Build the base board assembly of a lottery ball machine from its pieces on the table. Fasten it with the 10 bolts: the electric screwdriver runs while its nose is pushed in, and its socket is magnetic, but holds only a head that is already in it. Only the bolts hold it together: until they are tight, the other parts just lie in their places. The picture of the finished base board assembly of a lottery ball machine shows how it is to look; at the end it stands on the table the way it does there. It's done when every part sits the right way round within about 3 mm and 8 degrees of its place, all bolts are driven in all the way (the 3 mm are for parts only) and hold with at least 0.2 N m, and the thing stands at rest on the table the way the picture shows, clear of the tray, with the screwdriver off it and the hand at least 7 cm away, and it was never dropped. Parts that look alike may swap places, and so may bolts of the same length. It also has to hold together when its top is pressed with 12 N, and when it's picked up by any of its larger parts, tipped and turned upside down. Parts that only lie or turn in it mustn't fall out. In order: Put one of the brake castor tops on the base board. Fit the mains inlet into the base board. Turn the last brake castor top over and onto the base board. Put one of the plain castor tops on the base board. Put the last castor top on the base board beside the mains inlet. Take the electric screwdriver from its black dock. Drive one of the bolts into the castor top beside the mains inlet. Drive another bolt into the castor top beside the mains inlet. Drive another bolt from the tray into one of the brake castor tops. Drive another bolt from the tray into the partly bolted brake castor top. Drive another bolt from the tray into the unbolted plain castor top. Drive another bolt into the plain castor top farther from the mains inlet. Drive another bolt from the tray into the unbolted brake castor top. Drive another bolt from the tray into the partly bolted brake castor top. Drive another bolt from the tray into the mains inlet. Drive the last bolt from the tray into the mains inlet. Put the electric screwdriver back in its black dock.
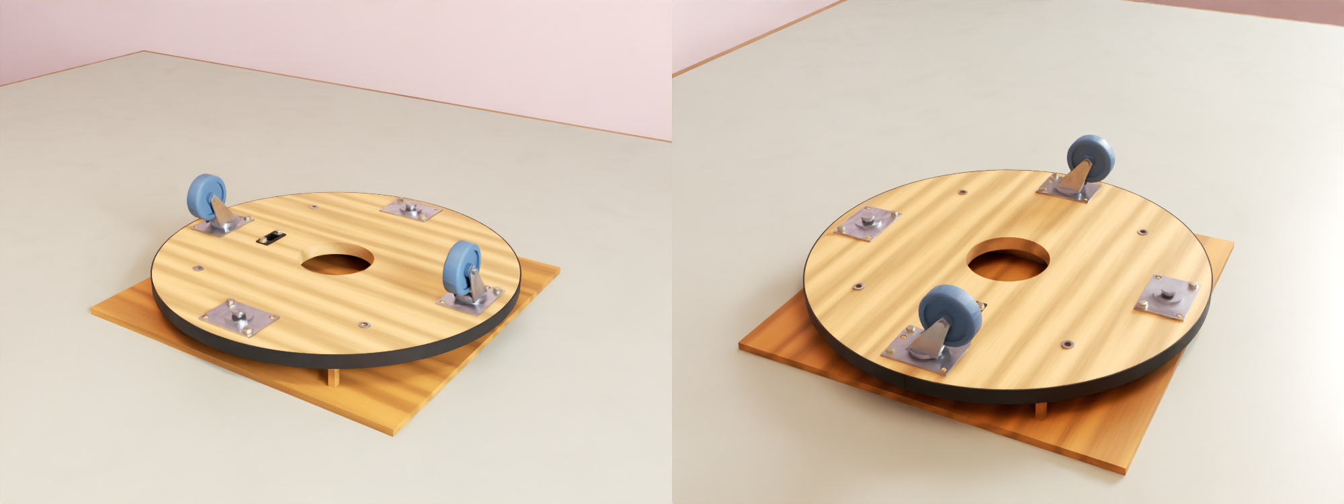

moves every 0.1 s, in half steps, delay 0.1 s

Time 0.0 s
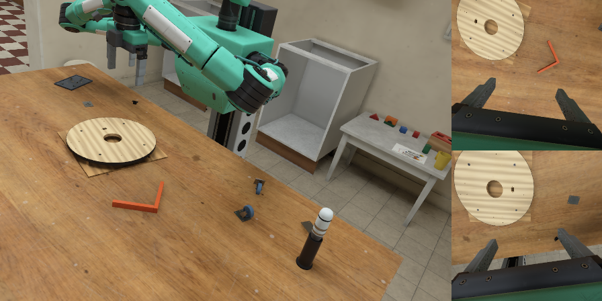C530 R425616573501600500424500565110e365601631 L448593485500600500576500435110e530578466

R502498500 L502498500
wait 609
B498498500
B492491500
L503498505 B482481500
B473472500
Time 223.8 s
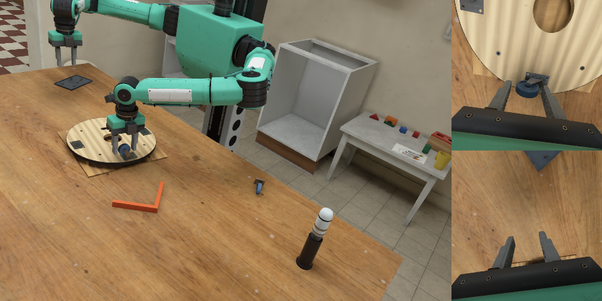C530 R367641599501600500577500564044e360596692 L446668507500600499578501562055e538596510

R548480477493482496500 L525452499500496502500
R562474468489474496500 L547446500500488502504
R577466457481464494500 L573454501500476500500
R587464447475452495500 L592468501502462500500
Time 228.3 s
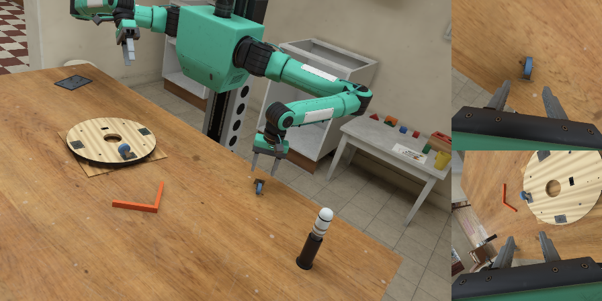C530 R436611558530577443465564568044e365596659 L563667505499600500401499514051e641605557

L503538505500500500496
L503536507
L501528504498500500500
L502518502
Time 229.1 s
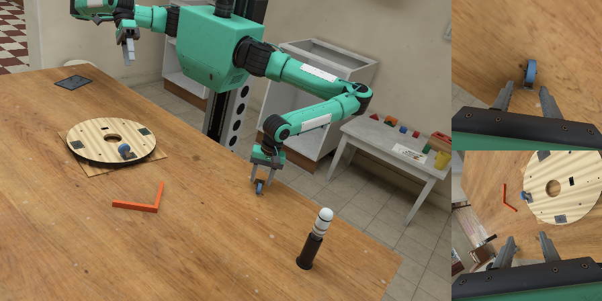C530 R436611558530577443465564568044e365596659 L564677505500600500401500514047e641604557

L502498502500498500460
L500498502500500500460
hold
hold
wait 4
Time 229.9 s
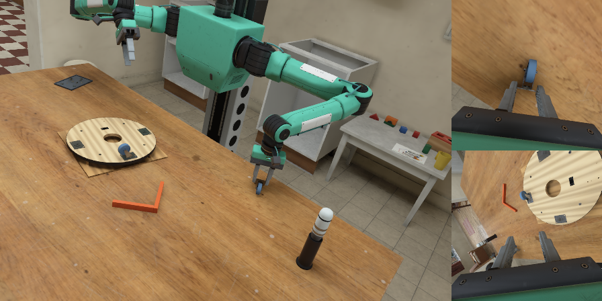C530 R437611558530577443465564568044e365596659 L564677505500600500401500514035e641604556

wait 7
R500498502500500500503 L500496502
R503506497 L500486502
R506520489500500500509 L498472502
R513536476 L483460504502506500500
R518552463500500500507 L461454510505514503500
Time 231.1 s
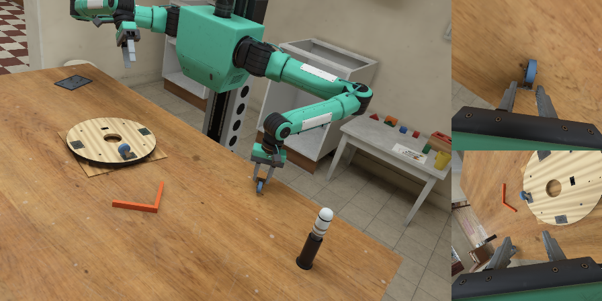C530 R437613556530577443465564568056e365597657 L564675505499600500401499514035e641604557

R524558456 L432454514512526509500
R523558458 L410456520520540512500
R519544467 L399462523522552519500
R511530478 L397466523523558525500
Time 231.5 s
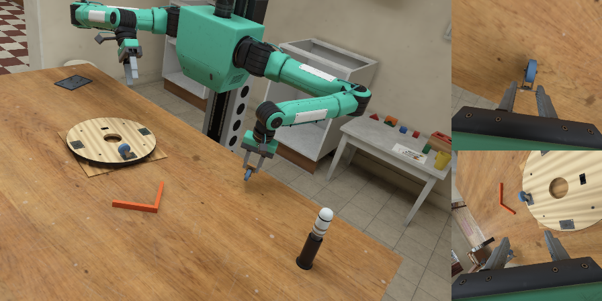C530 R443627546530577444465564569063e370605647 L548664508494599512408490537035e632602544

R506514491 L401472524524560530500
L403476522523562536500
L405478523520560541500e442484447
L407478523519558543500
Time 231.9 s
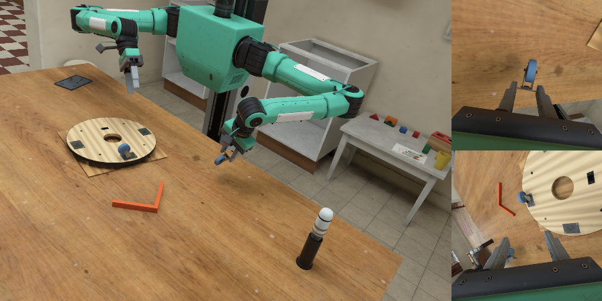C530 R444630543530577443465564568063e370605646 L526659513482592535439461569035e619599532

L409480523517556547500
L411482522516554550500e437500458
L413480522513552554500
L411478522512548558500
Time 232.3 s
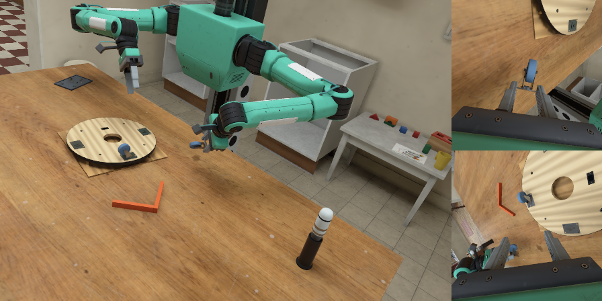C530 R443630543530577443465564568063e370605646 L509655517472579554483440579035e609599524

L411478522510544559500
L410476520509542563500e429520466
L408474521509538565500
L407476523506534567500
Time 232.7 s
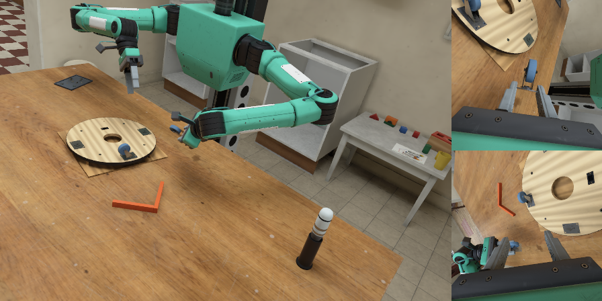C530 R443630543530577443465564568063e370604646 L489651521463559572538439570035e595602517

L404476527506530569500
L402474528505524571500e421546479
L403476530502518566500
L403478530502514558500
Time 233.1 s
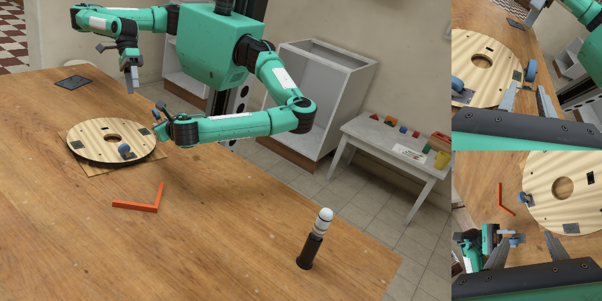C530 R443630543530577443465564568063e370605646 L468646526457534584578467554035e579611512

L415480535502510547500
L432486539501506535500
L456490535500502520500
R502498502 L475498529500500508500e478508499
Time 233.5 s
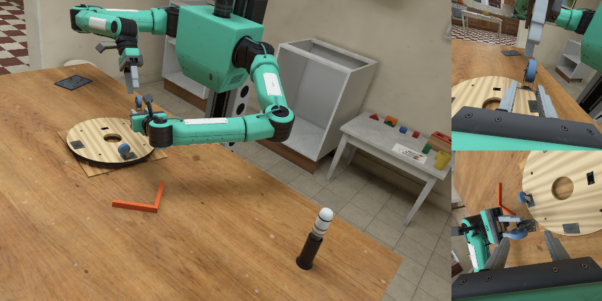C530 R443630543530577443465564568063e370605646 L450642533455517588589497546035e564621511

L490500520
hold
hold
hold
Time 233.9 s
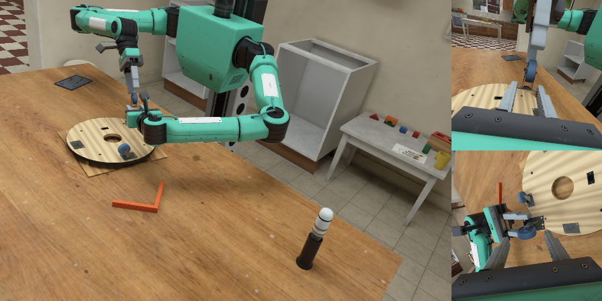C530 R444630543530577443465564568063e370606646 L446642537454515588589500546035e561621511

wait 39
R500498502498500500496
R503504497498500502500
R506512491497502503494
R509518486497504503500
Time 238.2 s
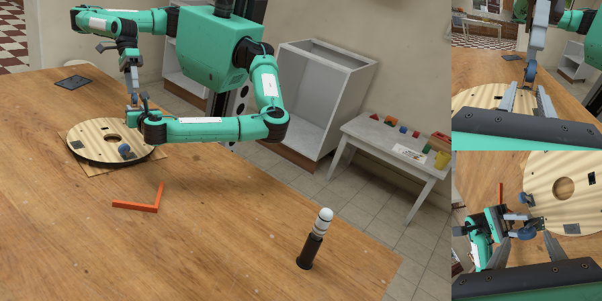C530 R444631542529576443464565568053e371606645 L446642537454515588589500546035e562621511

R508522481497504503500
R505518485
R504512491
R503506497 L499498504
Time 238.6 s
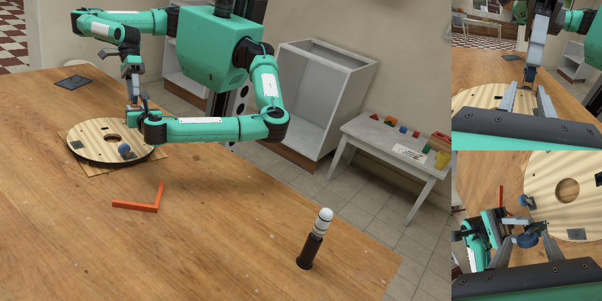C530 R445635539527576441465565568053e372608642 L446642537454515588589500546035e562621511

hold
hold
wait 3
R501498504500500500460
R501498504500500500460
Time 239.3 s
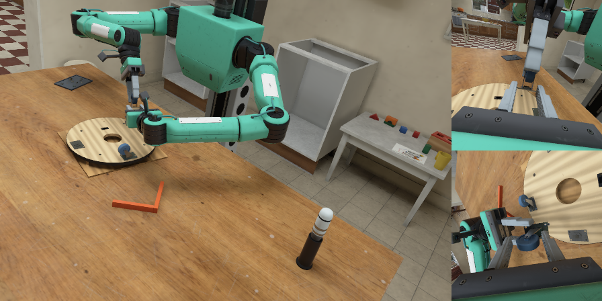C530 R445636538527576441465565567053e373608642 L446642537454515588589500546035e561621511

R500498502500500500460
R502496502498500500490
R502496502498500500490
R502496502500500500490
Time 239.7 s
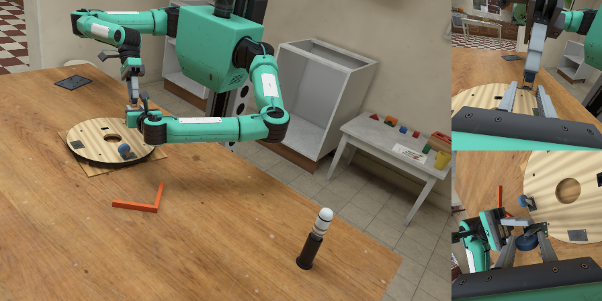C530 R445636538526576441465565568039e373608642 L446642537454515588589500546035e561621511

hold
hold
R500498502
hold
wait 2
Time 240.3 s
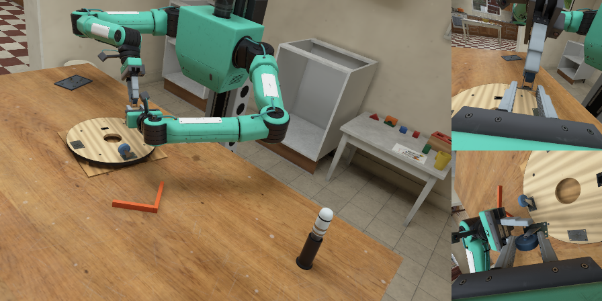C530 R445636538526576441465564568039e373608641 L446642537454515588589500546035e561621511

hold
hold
hold
L499498504500500500517
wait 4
